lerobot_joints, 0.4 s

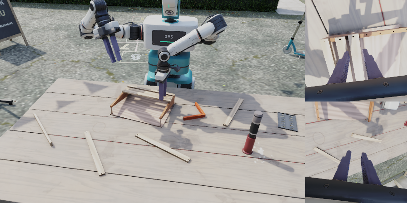R joints 105 49 -64 88 -78 98 62, 525 -218 371, 32 36 -88, 22 87 43, 27. L joints 121 5 -123 100 -60 59 156, 396 0 98, 0 0 -100, 98 -20 0, 35. Torso joints 286. Base. Camera 1597 128 875, -82 -13 -56, -16 99 0
{"right_j1.pos": 105.0, "right_j2.pos": 48.8, "right_j3.pos": -64.2, "right_j4.pos": 87.6, "right_j5.pos": -78.2, "right_j6.pos": 98.3, "right_j7.pos": 62.2, "right_grip.pos": 21, "left_j1.pos": 121.1, "left_j2.pos": 5.1, "left_j3.pos": -123.0, "left_j4.pos": 100.3, "left_j5.pos": -60.0, "left_j6.pos": 59.1, "left_j7.pos": 155.8, "left_grip.pos": 28, "t1.pos": 285.9, "forward.pos": 0.0, "left.pos": 0.0, "turn_left.pos": 0.0}

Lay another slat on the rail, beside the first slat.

{"right_j1.pos": 105.0, "right_j2.pos": 48.8, "right_j3.pos": -64.2, "right_j4.pos": 87.6, "right_j5.pos": -78.2, "right_j6.pos": 98.4, "right_j7.pos": 62.2, "right_grip.pos": 21, "left_j1.pos": 122.5, "left_j2.pos": 14.0, "left_j3.pos": -126.1, "left_j4.pos": 104.9, "left_j5.pos": -62.1, "left_j6.pos": 59.2, "left_j7.pos": 151.1, "left_grip.pos": 33, "t1.pos": 285.9, "forward.pos": 0.0, "left.pos": 0.0, "turn_left.pos": 0.0}
